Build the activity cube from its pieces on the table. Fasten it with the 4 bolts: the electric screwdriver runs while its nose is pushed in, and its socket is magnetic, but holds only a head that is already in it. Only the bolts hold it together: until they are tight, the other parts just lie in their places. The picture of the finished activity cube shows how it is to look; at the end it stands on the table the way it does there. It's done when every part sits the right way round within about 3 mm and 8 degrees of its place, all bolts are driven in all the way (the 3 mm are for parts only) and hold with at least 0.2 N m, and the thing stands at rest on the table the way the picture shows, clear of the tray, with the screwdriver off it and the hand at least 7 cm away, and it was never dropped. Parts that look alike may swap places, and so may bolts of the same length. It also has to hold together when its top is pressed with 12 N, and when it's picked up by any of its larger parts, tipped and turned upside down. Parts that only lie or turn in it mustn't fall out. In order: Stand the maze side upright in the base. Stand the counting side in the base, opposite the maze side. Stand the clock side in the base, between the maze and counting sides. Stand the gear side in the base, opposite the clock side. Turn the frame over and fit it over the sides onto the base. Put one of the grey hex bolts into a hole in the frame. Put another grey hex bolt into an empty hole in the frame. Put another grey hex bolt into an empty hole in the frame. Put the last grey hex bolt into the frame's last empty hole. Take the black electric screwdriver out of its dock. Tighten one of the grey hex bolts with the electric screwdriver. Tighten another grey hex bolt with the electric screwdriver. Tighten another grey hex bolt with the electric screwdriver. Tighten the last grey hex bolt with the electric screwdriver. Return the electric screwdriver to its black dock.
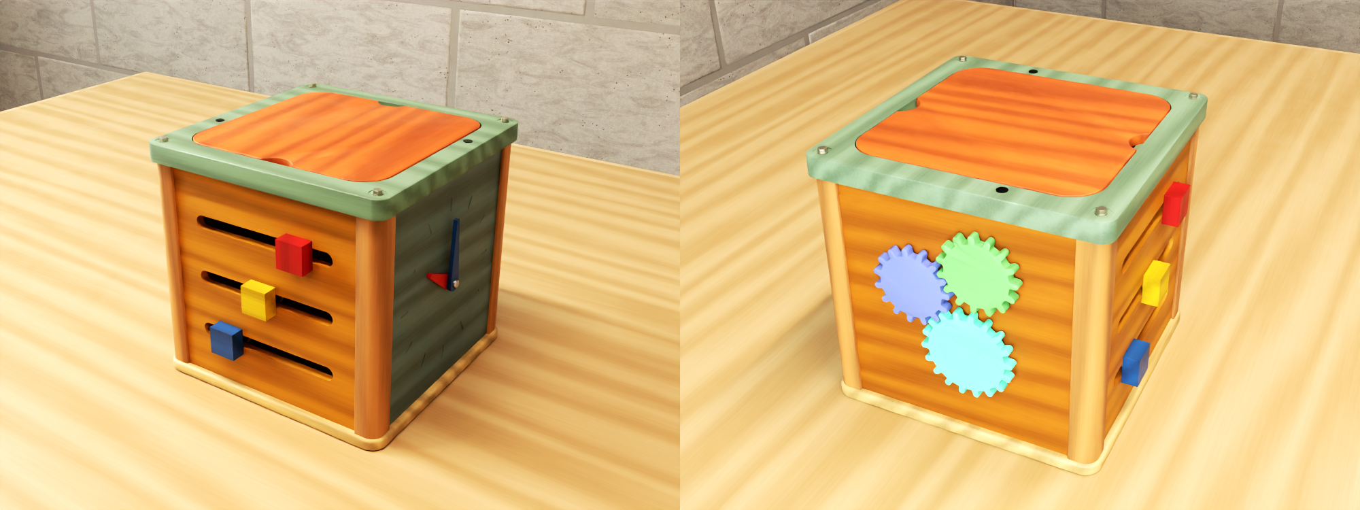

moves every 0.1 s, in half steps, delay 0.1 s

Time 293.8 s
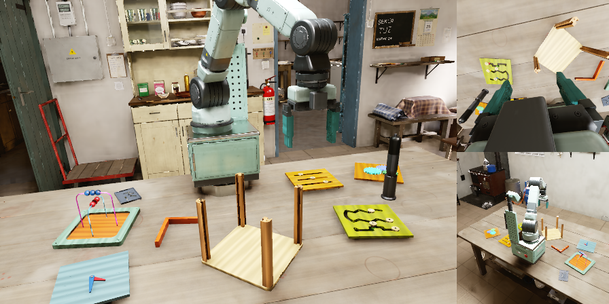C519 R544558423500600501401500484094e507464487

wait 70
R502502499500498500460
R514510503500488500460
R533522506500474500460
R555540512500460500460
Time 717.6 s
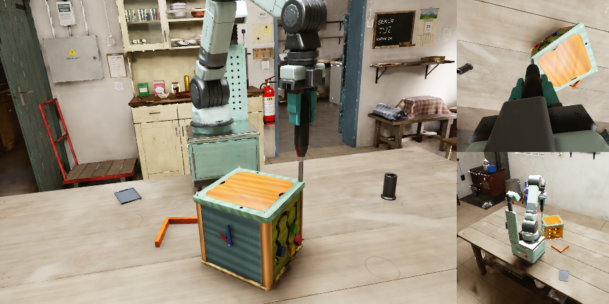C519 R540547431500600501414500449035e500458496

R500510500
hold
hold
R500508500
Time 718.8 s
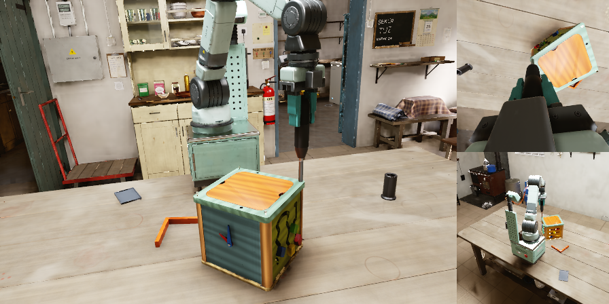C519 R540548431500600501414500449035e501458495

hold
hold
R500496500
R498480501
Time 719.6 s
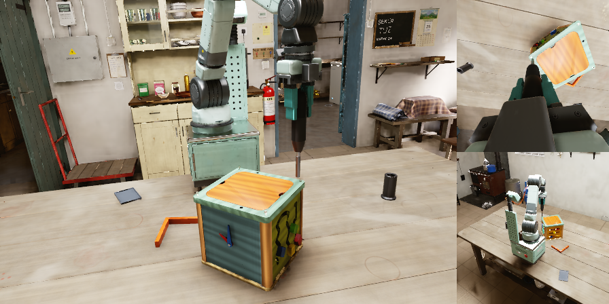C519 R537543433500600501413500451035e498456498

R433484538500510500500
R429486544500512500500
R426486552500512500500
R419484555500514500500
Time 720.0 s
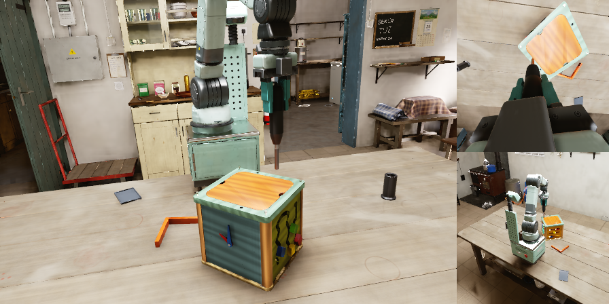C519 R524540440500600501409501458035e491451509

R421486560501514502500
R424490563501514502500
R439500557501512502500
R458510541500510500500
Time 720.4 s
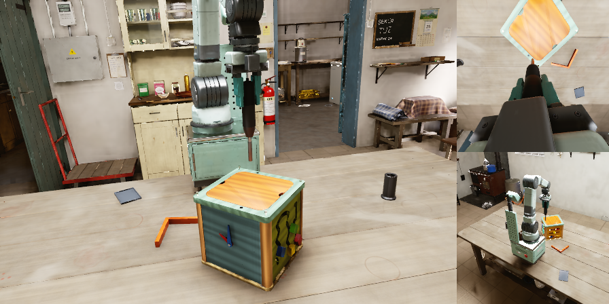C519 R508538452500600501406500467035e484448524

R480510519500506500500
R494504507
hold
hold
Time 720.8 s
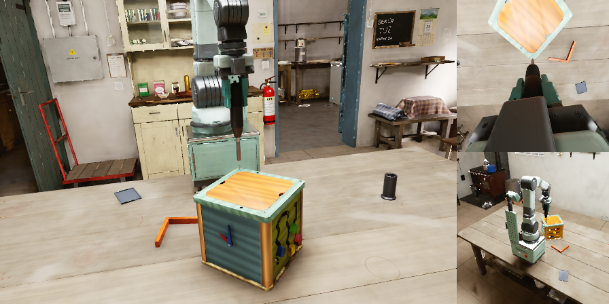C519 R502540458500600501404500471035e482447529

hold
R500498500
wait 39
R498500501
R498504501502502499500
R498508501
R498510501
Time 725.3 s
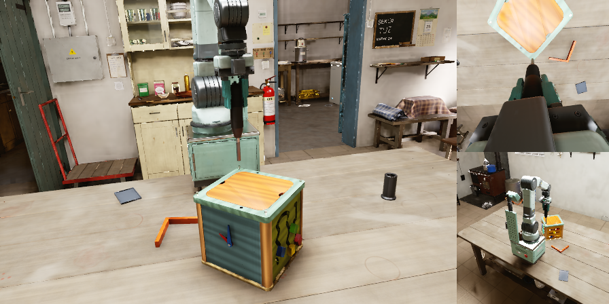C519 R502540458500600501404501472035e482447529

R500508500
R500508500
R500508500
R500508500
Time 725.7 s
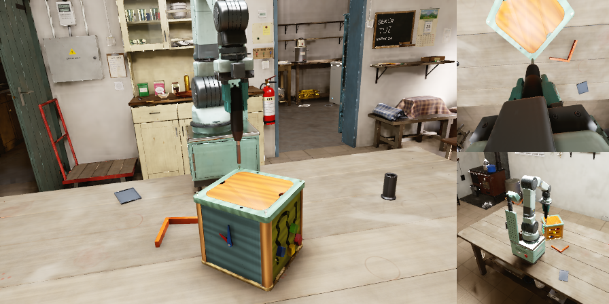C519 R502543458500600501404501472035e482447528

R500508500
R500508500
R500508500
R500510500
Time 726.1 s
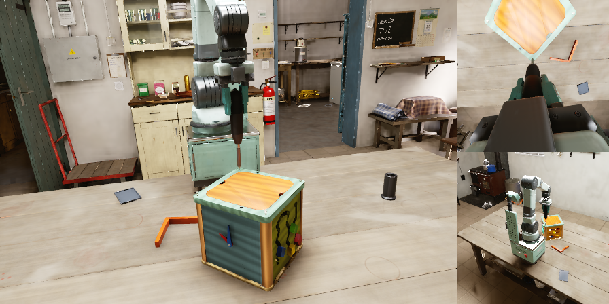C519 R502545458500600502404501472035e482447527

hold
hold
hold
R500504500
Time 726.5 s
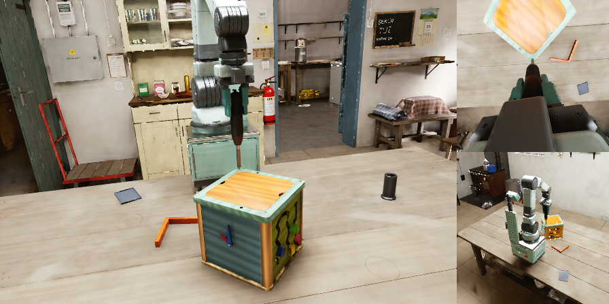C519 R502546458500600502404501472035e483447526

R500506500
R500508500
hold
hold
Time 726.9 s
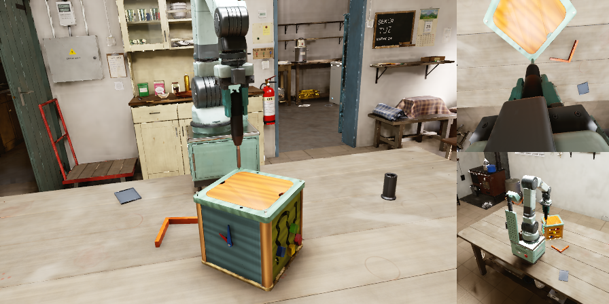C519 R502546458500600502404501472035e483447526

R501506502
hold
R500508500
hold
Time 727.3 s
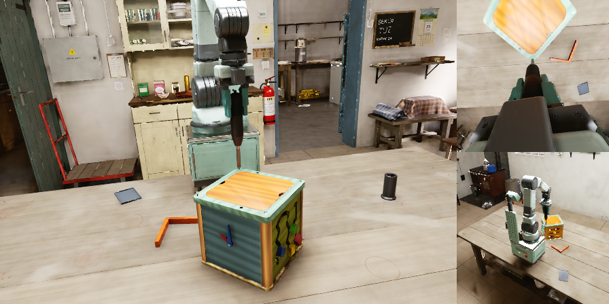C519 R502546458500600501404500472035e483447526

hold
hold
hold
R501508502
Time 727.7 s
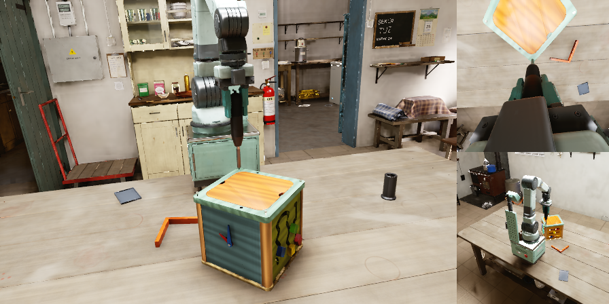C519 R502546458500600502404501472035e483447526

hold
hold
hold
hold
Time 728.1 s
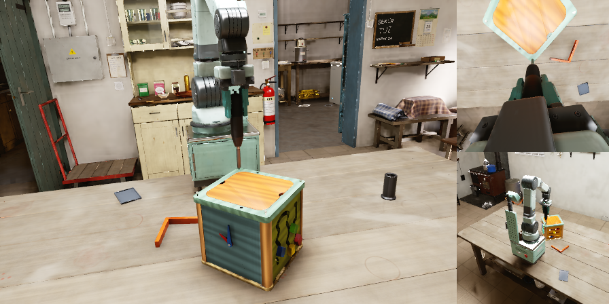C519 R502546458500600501404501472035e483447526

hold
hold
hold
hold
